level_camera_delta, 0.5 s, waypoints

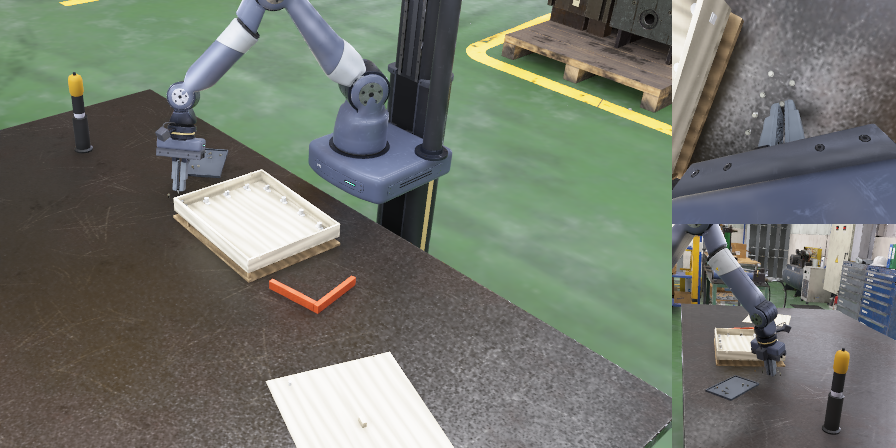R -334 1042 1787, -4 94 -33, -99 0 12, 6. Base. Camera 1062, 3 54 84, 100 -5 0

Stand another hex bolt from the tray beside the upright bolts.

R501504501500500500515 B500500500
